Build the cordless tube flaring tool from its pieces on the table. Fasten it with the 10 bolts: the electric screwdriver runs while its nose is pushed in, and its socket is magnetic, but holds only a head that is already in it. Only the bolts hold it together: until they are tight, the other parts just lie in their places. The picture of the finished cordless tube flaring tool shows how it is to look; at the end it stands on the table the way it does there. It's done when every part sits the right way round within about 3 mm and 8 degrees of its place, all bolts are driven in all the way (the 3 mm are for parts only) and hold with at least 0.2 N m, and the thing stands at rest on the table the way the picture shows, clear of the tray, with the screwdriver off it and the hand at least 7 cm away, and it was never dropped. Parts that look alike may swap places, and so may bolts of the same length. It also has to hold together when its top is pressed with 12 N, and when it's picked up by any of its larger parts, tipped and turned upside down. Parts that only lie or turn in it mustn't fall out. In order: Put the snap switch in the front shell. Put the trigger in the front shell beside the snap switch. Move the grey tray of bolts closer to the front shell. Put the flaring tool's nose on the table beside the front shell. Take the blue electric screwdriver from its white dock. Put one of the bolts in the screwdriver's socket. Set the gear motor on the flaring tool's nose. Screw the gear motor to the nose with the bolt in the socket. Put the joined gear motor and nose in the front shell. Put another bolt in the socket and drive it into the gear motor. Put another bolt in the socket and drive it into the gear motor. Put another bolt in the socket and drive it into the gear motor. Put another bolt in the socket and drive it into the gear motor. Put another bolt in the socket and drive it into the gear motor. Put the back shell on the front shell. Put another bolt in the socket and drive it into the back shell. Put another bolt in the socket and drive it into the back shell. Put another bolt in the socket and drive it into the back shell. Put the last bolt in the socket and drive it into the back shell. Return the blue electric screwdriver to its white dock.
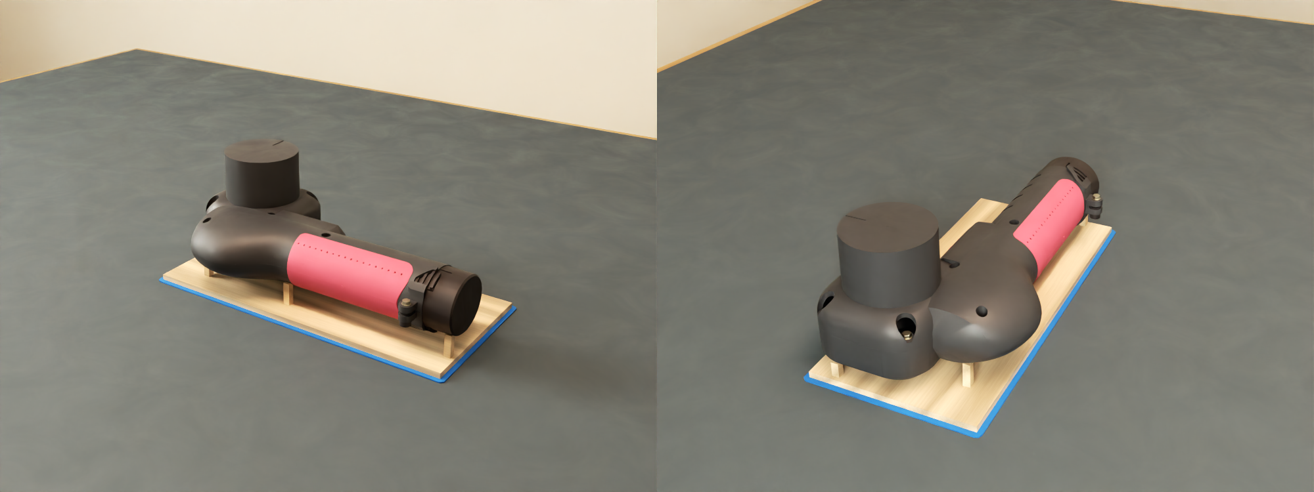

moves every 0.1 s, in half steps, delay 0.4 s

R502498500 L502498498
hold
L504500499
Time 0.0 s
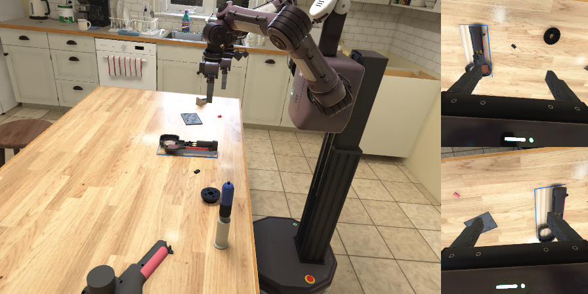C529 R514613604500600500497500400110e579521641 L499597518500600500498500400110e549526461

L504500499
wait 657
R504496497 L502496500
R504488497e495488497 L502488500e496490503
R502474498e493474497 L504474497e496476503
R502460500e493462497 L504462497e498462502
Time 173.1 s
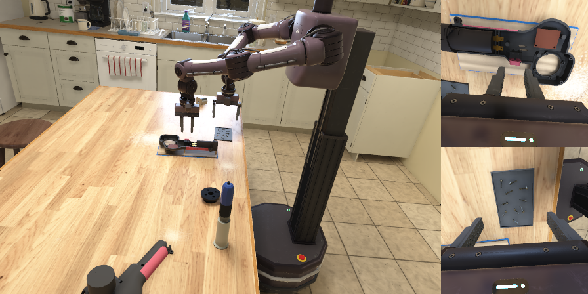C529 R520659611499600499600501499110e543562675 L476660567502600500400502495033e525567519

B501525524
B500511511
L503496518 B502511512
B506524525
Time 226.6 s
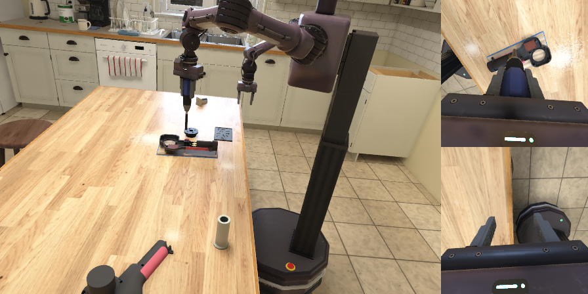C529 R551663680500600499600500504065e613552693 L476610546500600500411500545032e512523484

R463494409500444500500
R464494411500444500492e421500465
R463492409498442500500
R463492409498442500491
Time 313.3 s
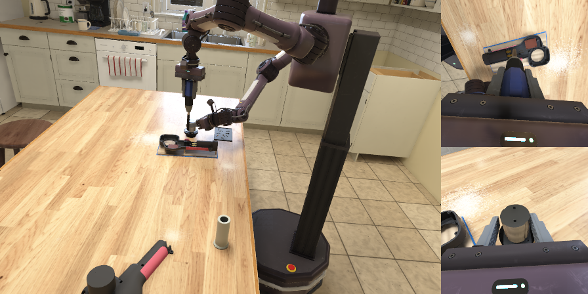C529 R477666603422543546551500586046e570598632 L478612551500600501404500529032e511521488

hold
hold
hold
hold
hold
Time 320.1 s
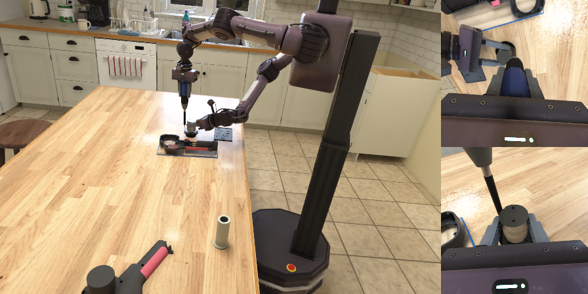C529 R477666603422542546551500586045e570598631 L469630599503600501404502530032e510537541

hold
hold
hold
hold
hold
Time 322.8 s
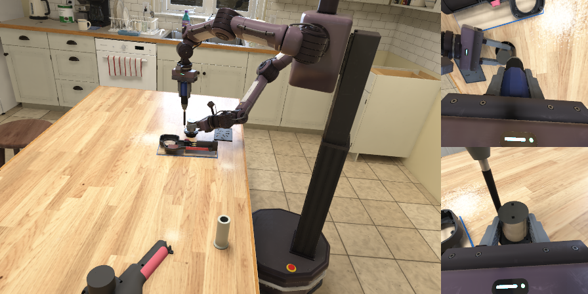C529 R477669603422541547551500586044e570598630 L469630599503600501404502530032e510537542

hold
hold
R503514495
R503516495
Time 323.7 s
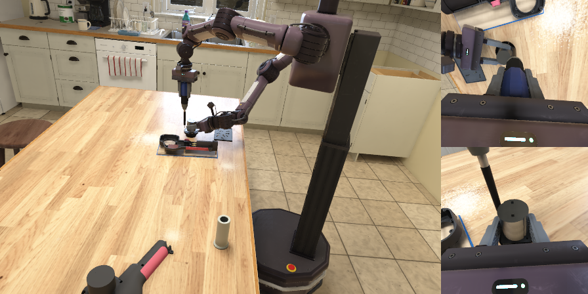C529 R477669603422541547551500586045e570599629 L469630599503600501404502530032e510537542

hold
hold
R503514495
R503516495
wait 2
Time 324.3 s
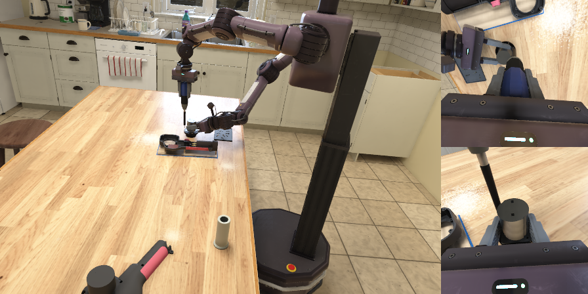C529 R477670603422541547551500586045e570599629 L469630599503600501404502529032e510537542

hold
R503514495
R503516495
hold
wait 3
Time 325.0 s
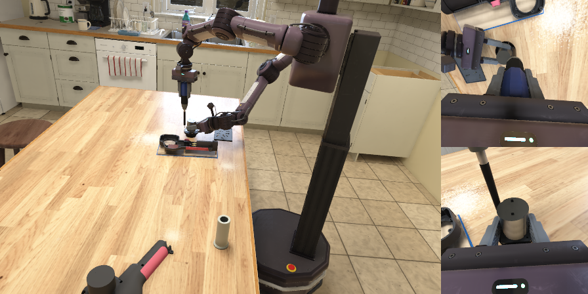C529 R477670603422541547551500586045e570599629 L469630599503600501404502529032e510537542

hold
hold
hold
hold
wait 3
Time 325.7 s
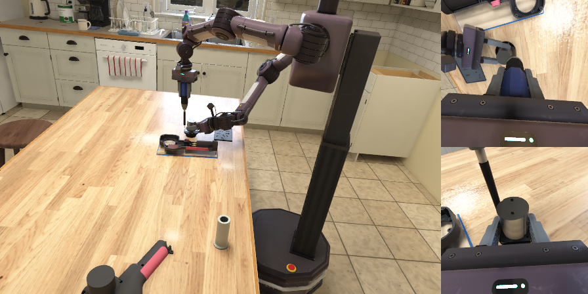C529 R477671603422541547552500586045e570599628 L469630599503600501404502529032e510537542

hold
hold
hold
hold
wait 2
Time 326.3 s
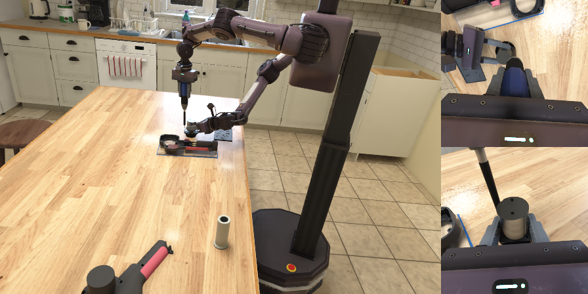C529 R477671603422541547552500586045e570599628 L469630599503600501404502529032e510537542

hold
hold
hold
hold
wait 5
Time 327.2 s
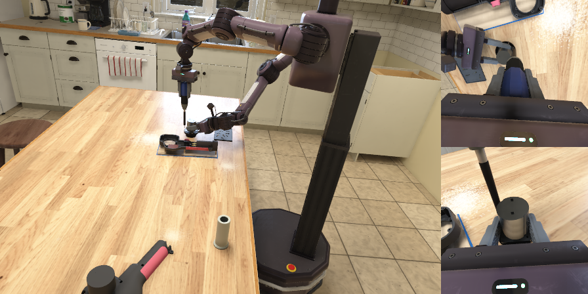C529 R477671603422541547552500586045e570599628 L469630599503600501404502529032e510537542

hold
hold
hold
hold
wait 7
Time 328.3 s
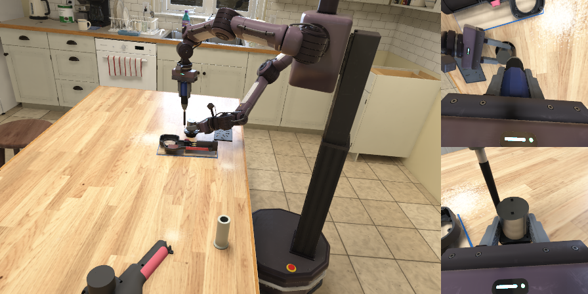C529 R477671603422541547552500586045e570599628 L469630599503600501404502529032e510537542

hold
hold
hold
hold
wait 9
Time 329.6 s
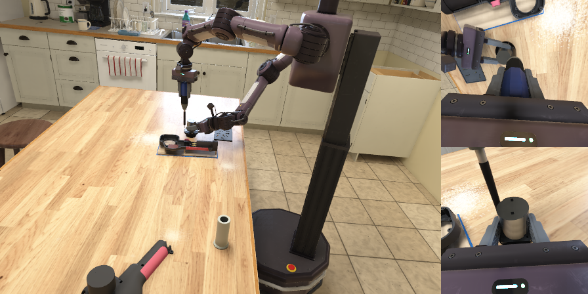C529 R477671603422541547552500586045e570599628 L469630599503600501404502529032e510537542

hold
hold
hold
hold
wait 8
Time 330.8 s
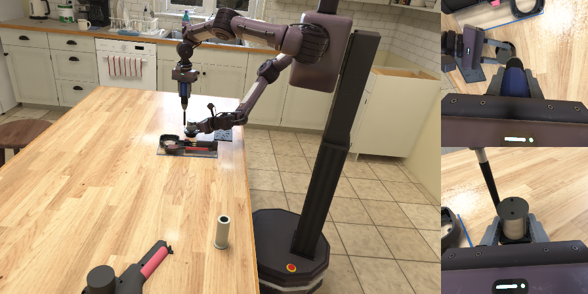C529 R477671603422541547552500586045e570599628 L469630599503600501404502529032e510537542

hold
hold
hold
hold
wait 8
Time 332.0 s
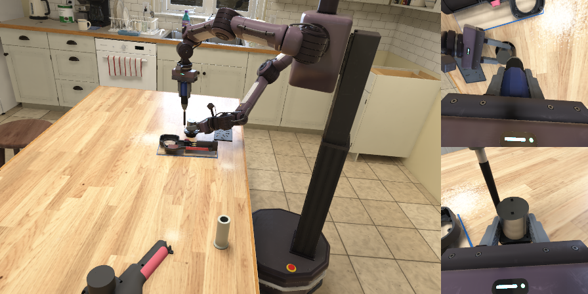C529 R477671603422541547552500586045e570599628 L469630599503600501404502529032e510537542

hold
hold
hold
hold
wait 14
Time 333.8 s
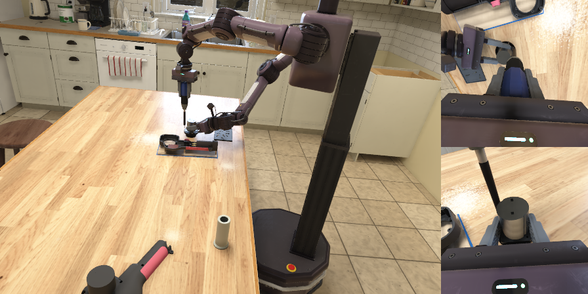C529 R477671603422541547552500586045e570599628 L469630599503600501404502529032e510537542

hold
hold
hold
hold
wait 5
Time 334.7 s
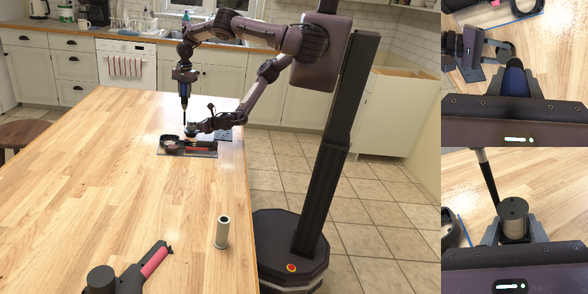C529 R477671603422541547552500586045e570599628 L469630599503600501404502529032e510537542

hold
hold
hold
hold
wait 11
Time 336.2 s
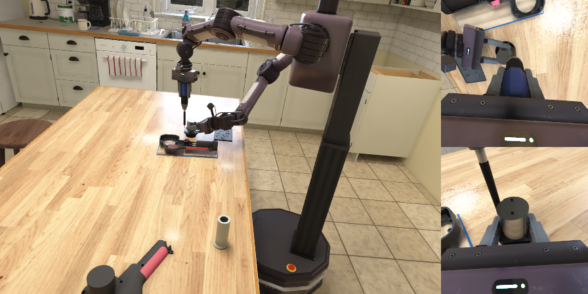C529 R477671603422541547552500586045e570599628 L469630599503600501404502529032e510537542

hold
hold
hold
hold
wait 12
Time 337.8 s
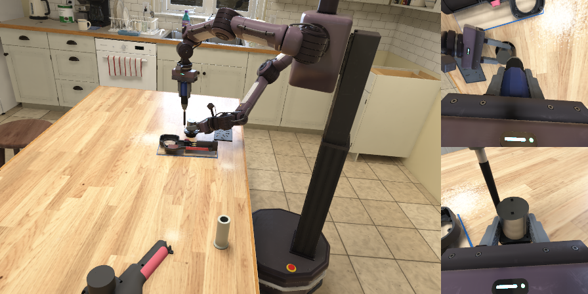C529 R477671603422541547552500586045e570599628 L469630599503600501404502529032e510537542

hold
hold
hold
hold
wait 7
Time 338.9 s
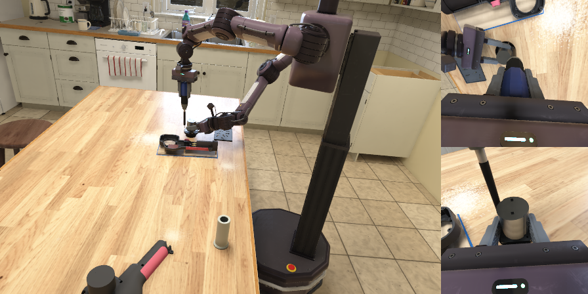C529 R477671603422541547552500586045e570599628 L469630599503600501404502529032e510537542

hold
hold
hold
hold
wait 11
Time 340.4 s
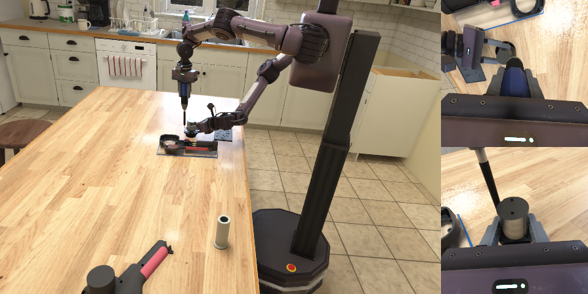C529 R477671603422541547552500586045e570599628 L469630599503600501404502529032e510537542

hold
hold
hold
hold
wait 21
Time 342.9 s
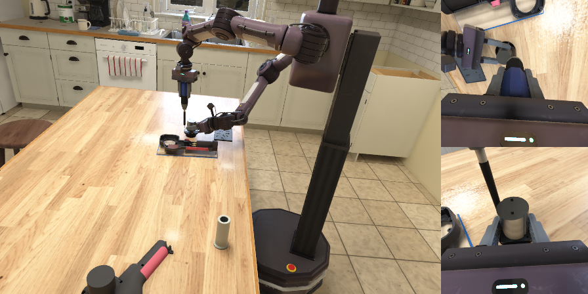C529 R477671603422541547552500586045e570599628 L469630599503600501404502529032e510537542

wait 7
L506504499
L512510500
R505510495 L512512500
L506510501
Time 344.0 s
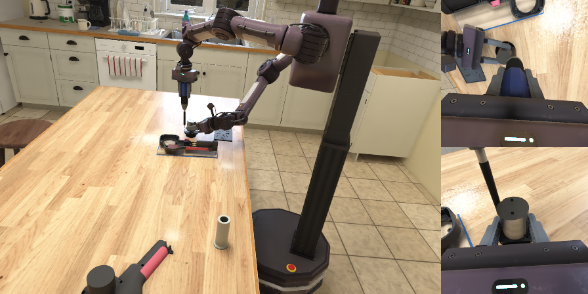C529 R477671603422541547552500586045e570599628 L469630599503600501404502529032e510537542

L504506499
L502500498
L501498496
L503498495
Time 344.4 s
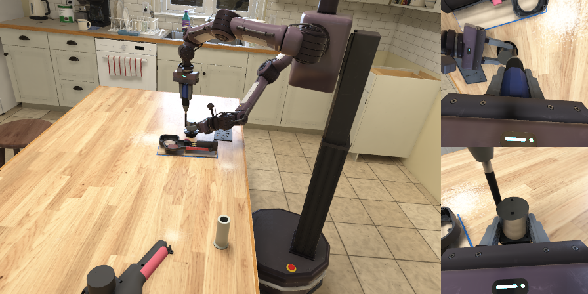C529 R477671603422541547552500586045e570599629 L471633600503600501404502530032e509538541

L506498497
L506498499
hold
L502498502
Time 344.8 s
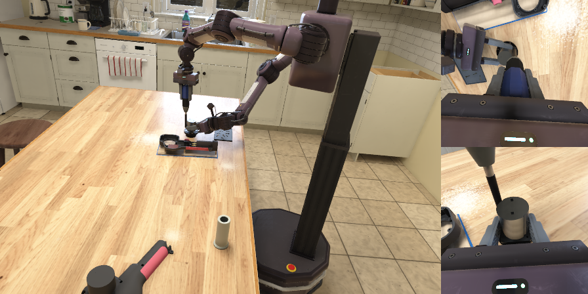C529 R477671603422541547552500586045e570599629 L471633600503600501404502530032e509539541

L500498502
L498498500
L497498496
L499498492
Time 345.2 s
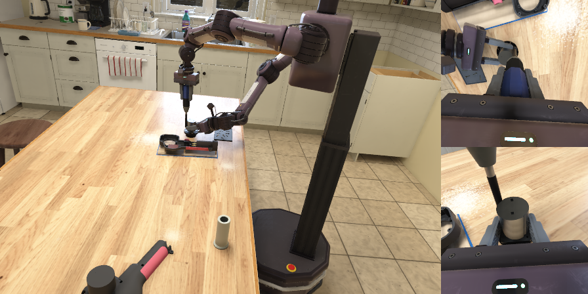C529 R477671603422541547552500586045e570599629 L471633600502600501404502529032e509538541

L503498493
L507498495
L506498499
L505496503
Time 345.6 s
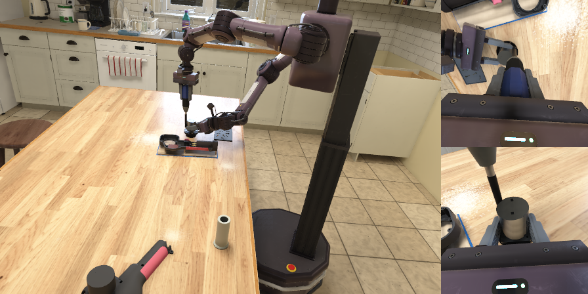C529 R477671603422541547552500586045e570599629 L470634600503600501404503530032e510539542

L502496502
L500498502
L498498498502500498500
L499498496
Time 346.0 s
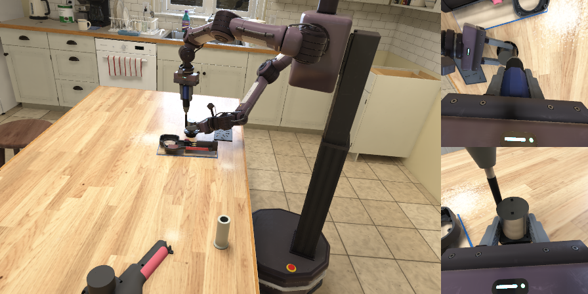C529 R477671603422541547552500586045e570599629 L471634600502600502404502529032e509539540

L501496494
L503496495
L504498497
L504502499
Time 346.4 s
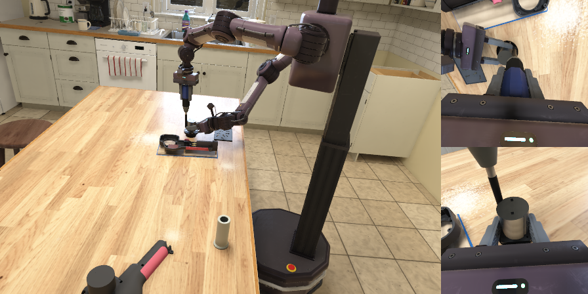C529 R477671603422541547552500586045e570599629 L470634600503600501404503529032e510539542

hold
hold
hold
hold
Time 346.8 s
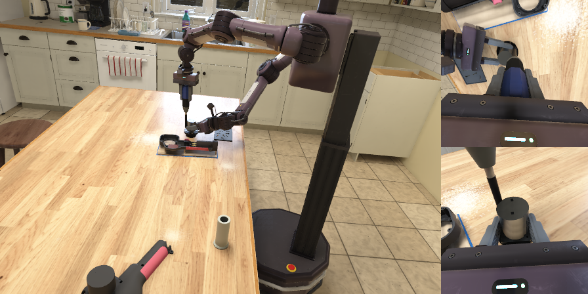C529 R477671603422541547551500586045e570599629 L471634600503600502404502529032e509539541

hold
hold
hold
hold
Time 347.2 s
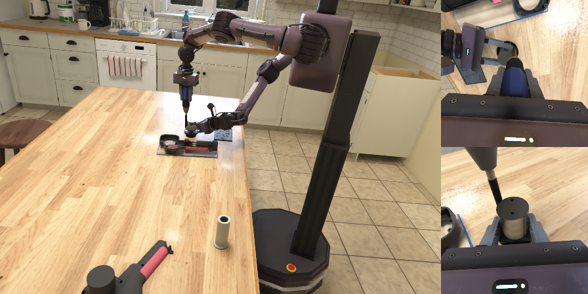C529 R477671603422541547551500586045e570599629 L471634600503600502404502529032e509539541

hold
hold
hold
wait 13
L502500498
